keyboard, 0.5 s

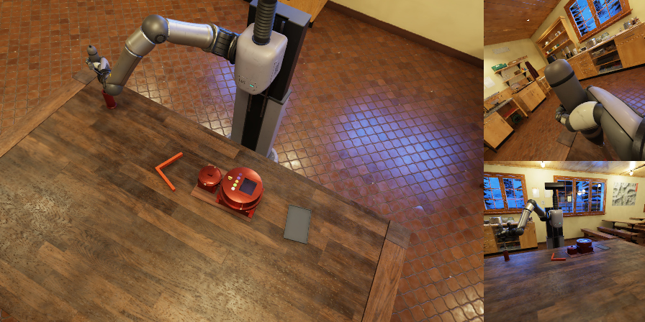R -537 917 992, -93 19 31, 31 1 95, 0, tips 13 38 102, 17 46 104, 4 45 103, -11 44 102. Base. Camera 1168, 9 85 52, 100 -10 0

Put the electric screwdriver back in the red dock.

> a2 f49 w2
